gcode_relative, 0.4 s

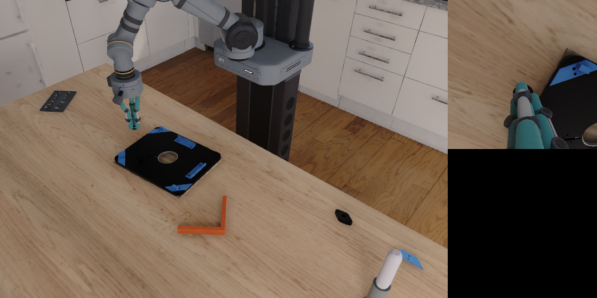R 502 -131 816, 0 -1 -100, -97 25 0, 11. Base. Camera 1121 883 1651, -56 -52 -64, -68 73 0

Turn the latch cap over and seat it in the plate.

G91 G1 X32.6 Y81.7 Z-1.4 A0.1 B0.0 C-3.4 S8.7
